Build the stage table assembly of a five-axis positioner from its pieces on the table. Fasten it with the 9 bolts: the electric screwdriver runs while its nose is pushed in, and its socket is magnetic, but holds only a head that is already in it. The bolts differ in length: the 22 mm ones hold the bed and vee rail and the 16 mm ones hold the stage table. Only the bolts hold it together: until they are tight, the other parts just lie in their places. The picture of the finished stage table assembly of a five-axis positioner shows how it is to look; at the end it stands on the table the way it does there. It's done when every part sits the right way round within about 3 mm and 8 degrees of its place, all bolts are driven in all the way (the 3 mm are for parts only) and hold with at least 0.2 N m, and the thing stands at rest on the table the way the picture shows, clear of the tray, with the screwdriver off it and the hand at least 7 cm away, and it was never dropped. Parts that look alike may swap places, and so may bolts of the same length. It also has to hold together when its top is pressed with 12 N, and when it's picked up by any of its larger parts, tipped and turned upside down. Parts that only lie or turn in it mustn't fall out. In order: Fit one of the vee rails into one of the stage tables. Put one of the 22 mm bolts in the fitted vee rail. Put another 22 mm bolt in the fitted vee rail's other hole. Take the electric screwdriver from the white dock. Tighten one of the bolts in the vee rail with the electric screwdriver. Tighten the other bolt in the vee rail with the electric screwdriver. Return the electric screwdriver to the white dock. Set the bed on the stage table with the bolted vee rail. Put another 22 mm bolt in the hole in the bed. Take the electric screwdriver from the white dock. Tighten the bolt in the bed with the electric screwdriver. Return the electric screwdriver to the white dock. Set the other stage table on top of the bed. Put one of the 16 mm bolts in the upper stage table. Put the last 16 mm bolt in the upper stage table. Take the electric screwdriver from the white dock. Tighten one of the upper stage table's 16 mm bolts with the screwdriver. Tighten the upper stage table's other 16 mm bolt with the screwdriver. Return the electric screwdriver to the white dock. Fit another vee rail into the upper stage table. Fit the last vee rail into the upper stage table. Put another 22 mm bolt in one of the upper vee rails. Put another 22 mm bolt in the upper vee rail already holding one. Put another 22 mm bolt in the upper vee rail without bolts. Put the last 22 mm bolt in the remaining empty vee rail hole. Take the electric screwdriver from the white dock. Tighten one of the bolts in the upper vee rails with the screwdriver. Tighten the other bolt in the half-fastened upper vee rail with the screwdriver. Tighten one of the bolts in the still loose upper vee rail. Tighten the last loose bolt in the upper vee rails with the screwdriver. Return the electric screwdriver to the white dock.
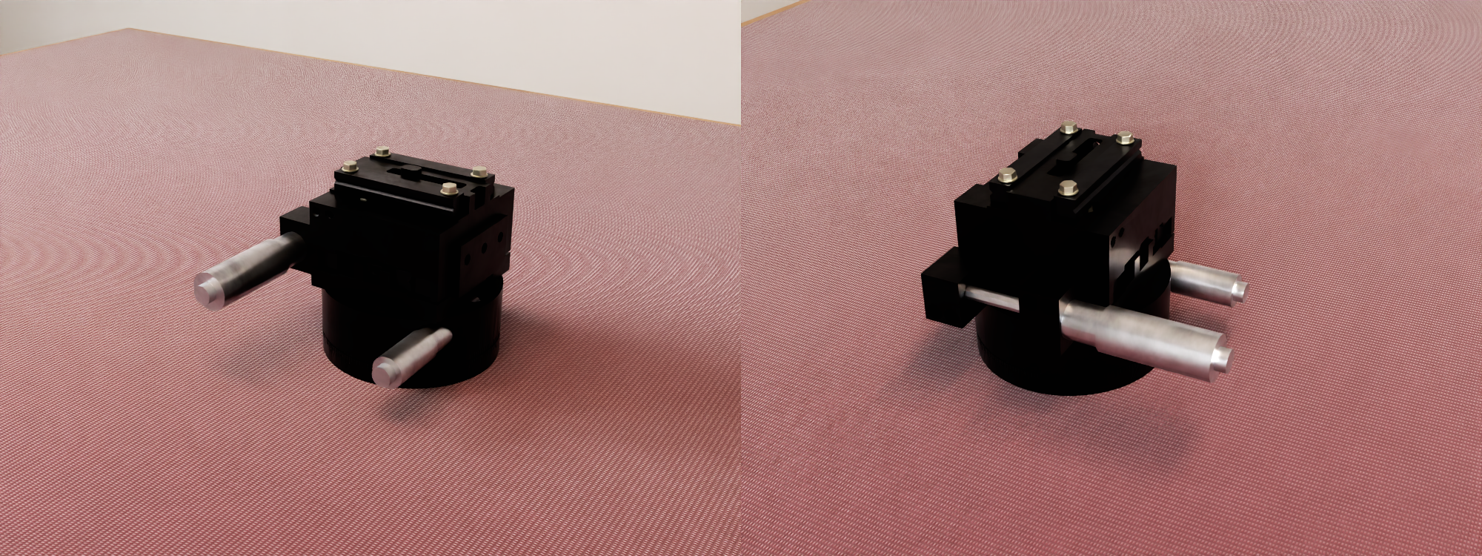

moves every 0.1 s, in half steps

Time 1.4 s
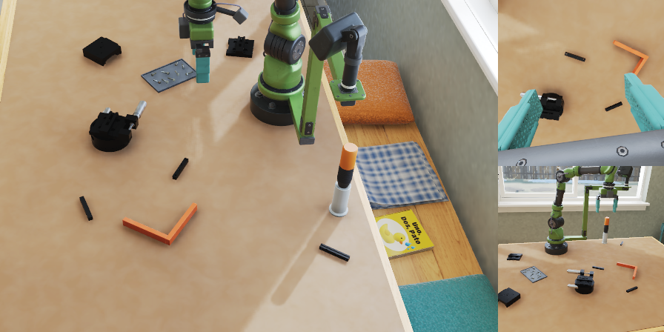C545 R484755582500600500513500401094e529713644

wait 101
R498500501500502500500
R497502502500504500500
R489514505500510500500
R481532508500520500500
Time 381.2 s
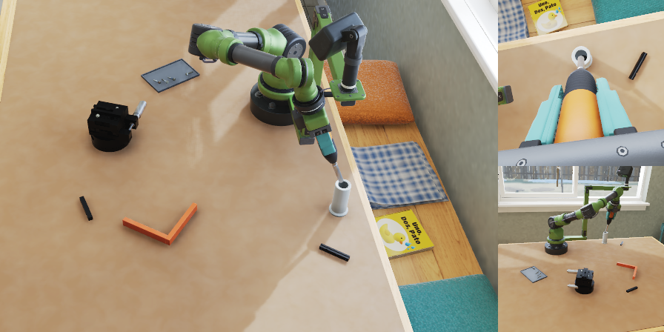C545 R558788555537593505513500401036e486755609

R436500490
R438498491e482502519
R450492493
R459480493
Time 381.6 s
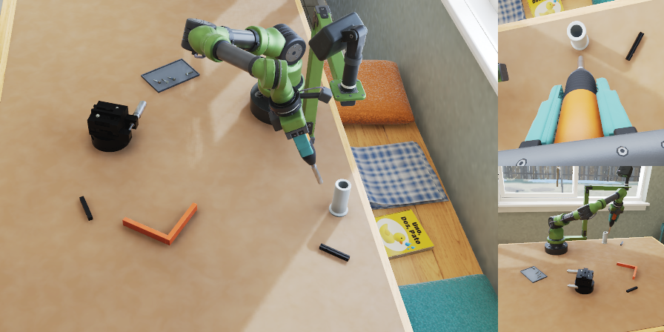C545 R545788553538593505513500401036e482755613

R456468491499500503500
R441458487498500504500
R423454482495500503500e504474521
R408458482493502504500
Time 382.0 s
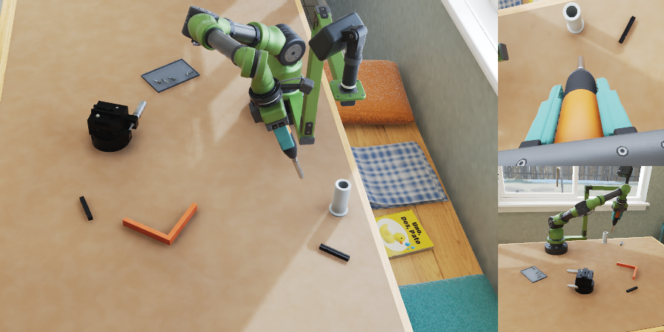C545 R534781551536593504513499401036e483750617

R402466484494502506500
R401472489494500509500e505478518
R400476495494500509500
R401480499496500508500
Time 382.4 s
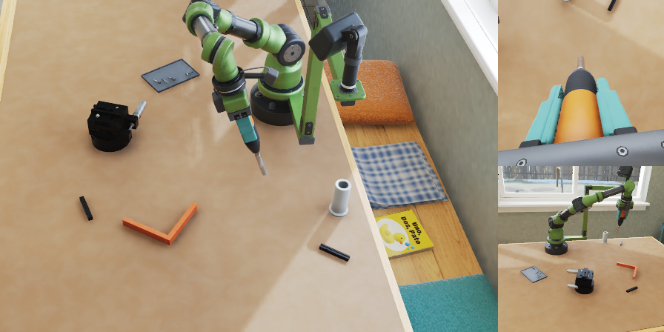C545 R510773548531595499513494401036e484745622

R401484504496500508500
R403486510496502508500e499492513
R402486515497502509500
R404488521498500508500
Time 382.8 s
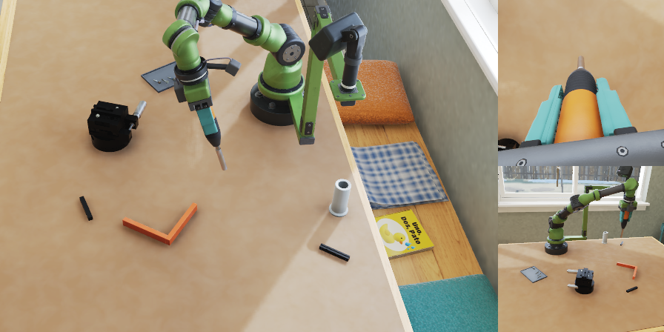C545 R491770549526596496512492401036e484742625

R404488526498500508500
R404492528498500508500
R405494535498500508500
R407496541499500510500e489504512
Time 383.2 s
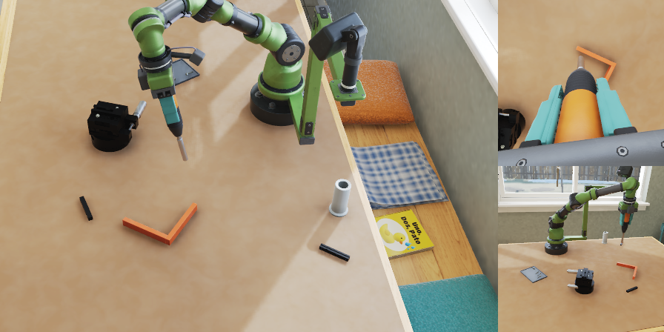C545 R468769556520598494513492401036e484741627

R410498546499500510500
R411502550500500507500
R412502556500500507500
R419502562501502509500
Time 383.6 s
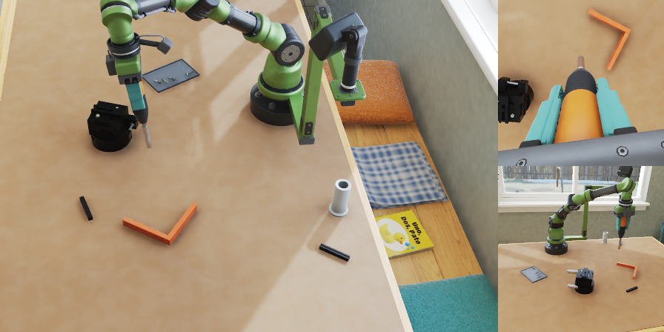C545 R448769567514599494514492401036e482742630

R424504566503502508500
R427504571503500508500
R431506573503500508500
R435508575503500508500
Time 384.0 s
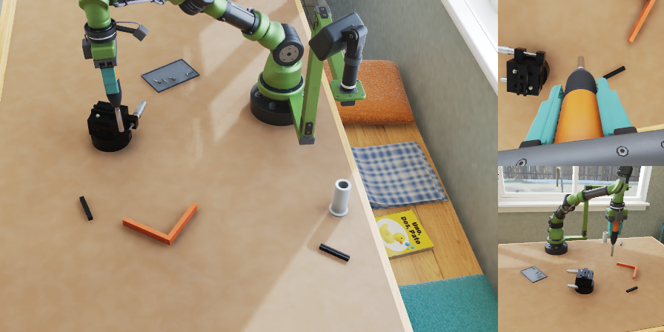C545 R434770580508600495513494401036e479742636

R439512577504500507500e483508543
R444518581504500507500
R451522581503500505500
R454530579503500505500
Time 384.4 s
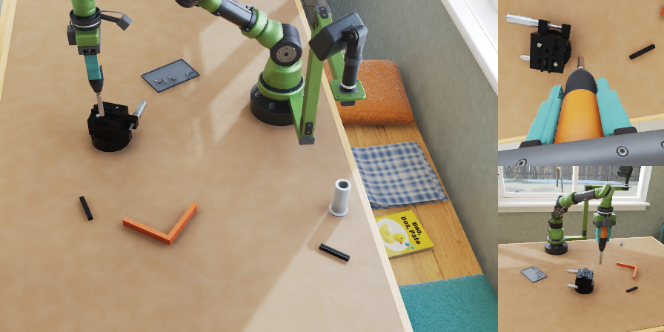C545 R420774600503600498514498401036e476743647

R461534567503500505500
R475536548502500503500
R487532531
R494524516
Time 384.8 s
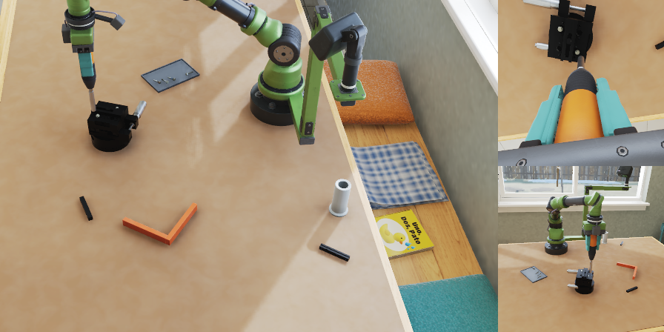C545 R414782611500600500514500401036e474745657

R499514506
hold
hold
hold
hold
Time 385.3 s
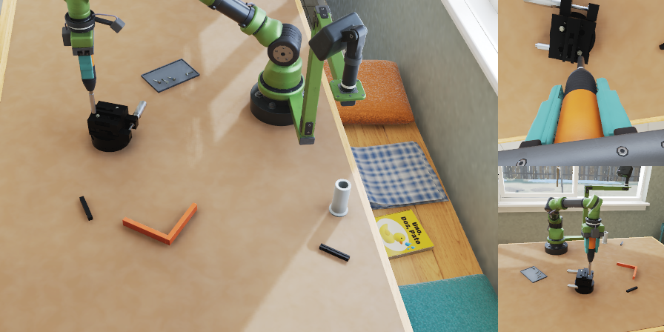C545 R413784612501600500514499401036e473746658

hold
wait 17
R503500501
R507500503
R508502502
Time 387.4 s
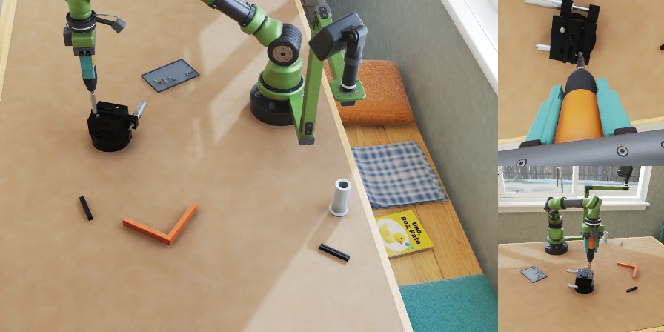C545 R414785612500600500514500401036e474745659

R510504501
R507506500
R503504501
R500504500
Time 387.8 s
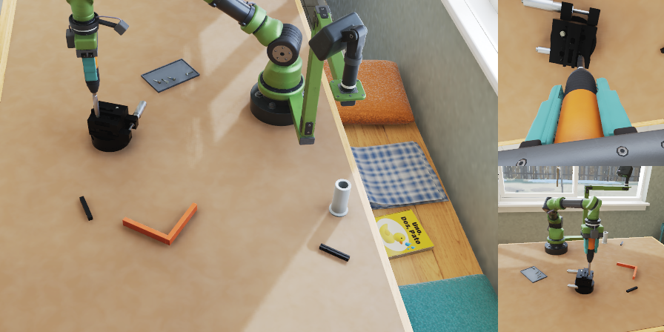C545 R415786612501600500514500401036e474745661

R500502500e494508506
R500502500
R500504500
R500506500
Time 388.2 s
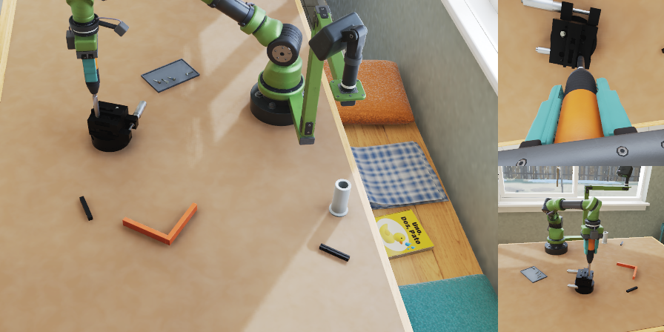C545 R415787612501600500514500401036e473747662

R502508499
R500508500
R500508500
R500504500
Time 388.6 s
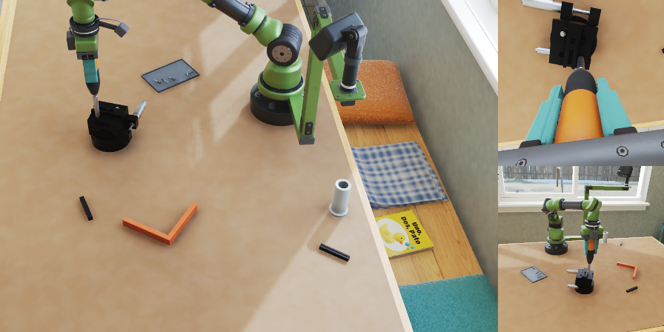C545 R416787612500600500513500401036e473747662

R501498502
R501498502
R502500503
hold
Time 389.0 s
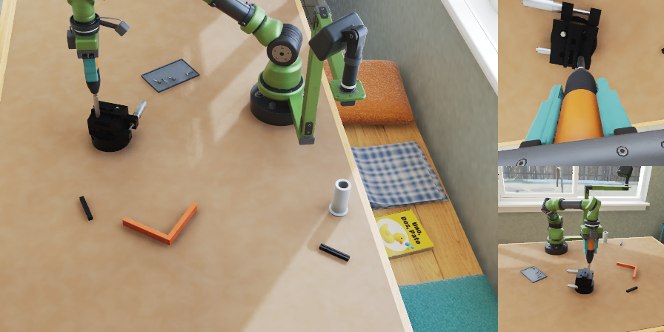C545 R416787613500600499514499401036e473746663

R502500503
R501502502
R499506503
R499508503
